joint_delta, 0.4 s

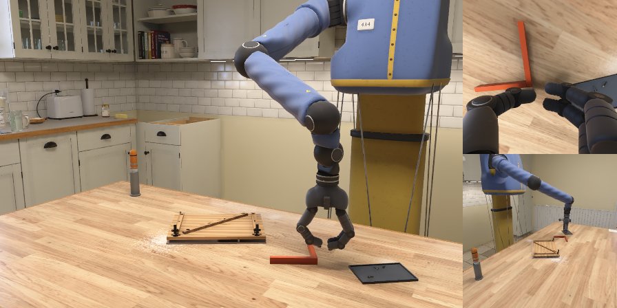R joints 68 11 -100 68 -69 -15 36, 787 36 56, -1 0 -100, -35 94 0, 12, tips 0 -18 159, 15 17 160, -15 16 160. Torso joints 942. Base. Camera 1840 395 523, -83 -52 -19, -53 85 0

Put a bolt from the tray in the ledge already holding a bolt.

R461472558486466444821499t500500500i500500500m500500500 T498 B500500500
